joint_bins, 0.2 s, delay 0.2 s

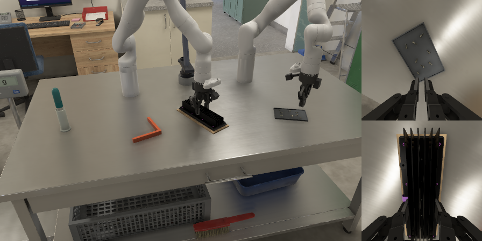R joints 22 44 -32 102 33 44 -45, 399 -23 55, 0 -1 -100, 43 -90 1, 46. L joints -37 42 -39 101 34 49 121, 505 422 88, 0 0 -100, -64 77 0, 10. Camera 1579 -364 778, -82 17 -54, 21 98 -2

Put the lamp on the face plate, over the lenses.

127 128 128 128 128 128 129 89 128 128 128 128 128 128 128 31
